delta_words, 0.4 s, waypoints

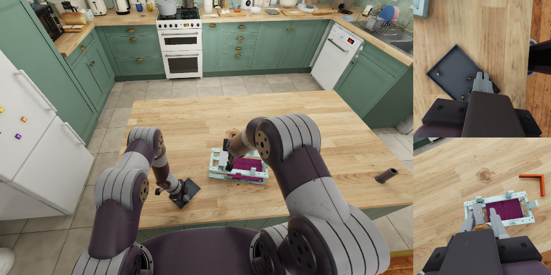R 121 644 498, 7 78 63, 99 1 -13, 35. L -104 896 347, 34 94 -3, -9 0 -100, 2. Base. Camera 915, 0 76 65, 100 0 0

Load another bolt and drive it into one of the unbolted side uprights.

R down 2 near 1 tipnear 1 close 10 L right 1 down 1 tipaway 0 close 2 B500500500
